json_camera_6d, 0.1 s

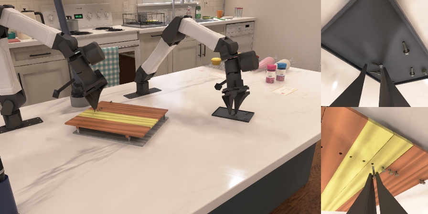R -257 -2 1053, 43 76 49, -38 -34 86, 6. L 287 18 1089, 9 99 -7, 99 -8 14, 22. Camera 1209, -3 -93 -37
{"right": {"position": [-0.257, -0.002, 1.053], "rotation": [-0.823, 0.550, -0.141, -0.376, -0.341, 0.862], "gripper": 0.006}, "left": {"position": [0.287, 0.018, 1.089], "rotation": [-0.132, 0.077, 0.988, 0.987, -0.077, 0.138], "gripper": 0.022}}

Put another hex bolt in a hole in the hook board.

{"right": {"position": [-0.257, 0.003, 1.055], "rotation": [-0.827, 0.544, -0.144, -0.376, -0.344, 0.860], "gripper": 0.000}, "left": {"position": [0.288, 0.022, 1.090], "rotation": [-0.128, 0.077, 0.989, 0.988, -0.074, 0.134], "gripper": 0.022}}
